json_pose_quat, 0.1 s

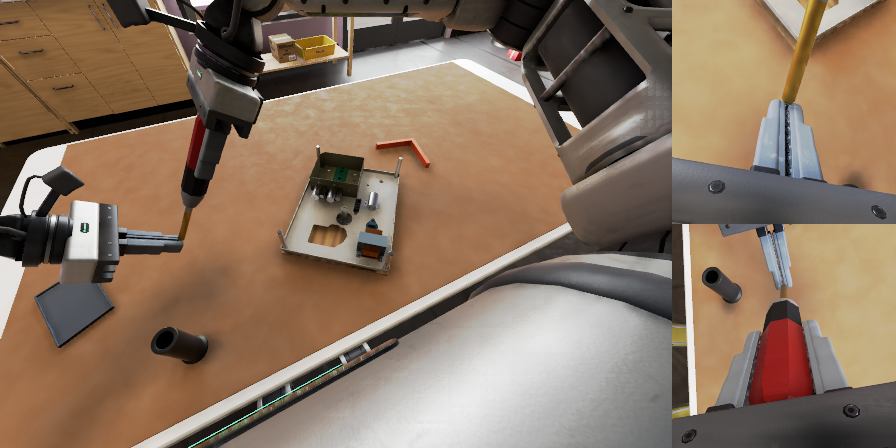R 419 27 1037, -5 58 -81, 100 9 0, 31. L 410 133 905, 6 -72 -69, -100 -9 1, 2. Base. Head -25 54. Camera 106 -31 1248, 53 -25 -81, -42 -91 0
{"right": {"position": [0.419, 0.027, 1.037], "rotation": [0.226, -0.643, -0.702, -0.208], "gripper": 0.031}, "left": {"position": [0.410, 0.133, 0.905], "rotation": [0.268, 0.679, -0.620, 0.289], "gripper": 0.002}, "base": [0.000, 0.000, 0.000], "head": [-0.437, 0.944]}

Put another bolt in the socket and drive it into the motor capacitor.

{"right": {"position": [0.419, 0.028, 1.036], "rotation": [0.226, -0.643, -0.701, -0.209], "gripper": 0.000}, "left": {"position": [0.410, 0.129, 0.911], "rotation": [0.270, 0.677, -0.620, 0.292], "gripper": 0.000}, "head": [-0.435, 0.944]}
